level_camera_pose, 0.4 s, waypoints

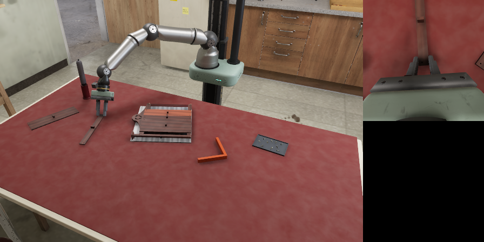R -427 838 1234, -8 84 -54, -99 0 15, 27. Base. Camera 1616, 0 58 81, 100 0 0
R393710558492584446401500515027 B500500500

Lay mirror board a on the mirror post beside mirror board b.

R397710561505584446400500490000
